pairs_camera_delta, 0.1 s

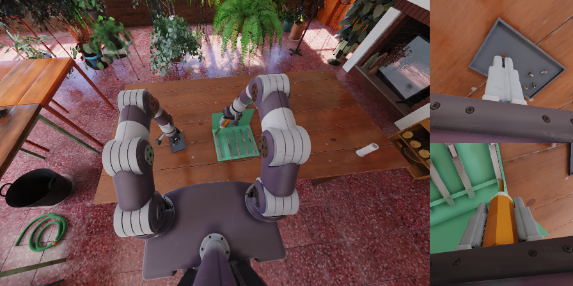R 59 -119 857, -38 41 83, -92 -7 -38, 35. L -247 -1 898, 0 50 87, -69 -63 36, 2. Base. Camera 1593, 0 -50 -87

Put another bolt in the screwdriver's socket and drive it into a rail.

R: position x=+0 y=-1 z=-1 rotation rx=+0.0 ry=+0.0 rz=+0.0 grip=-10 | L: position x=+12 y=+12 z=-8 rotation rx=-0.3 ry=-9.6 rz=-18.7 grip=-2 | base forward=+0 left=+0 turn_left=+0.0
